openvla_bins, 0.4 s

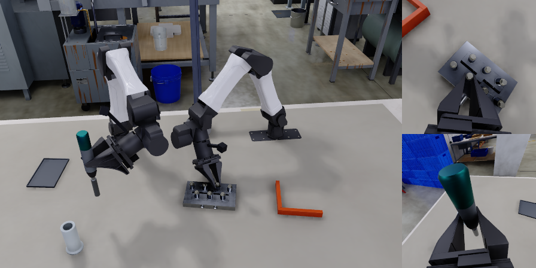R -302 70 965, -79 59 -16, -52 -49 70, 30. L 51 161 1166, 26 97 1, -92 25 -30, 15. Camera 847, -1 -81 -58

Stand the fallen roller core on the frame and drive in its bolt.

128 128 128 128 128 128 69 129 129 129 128 128 128 39
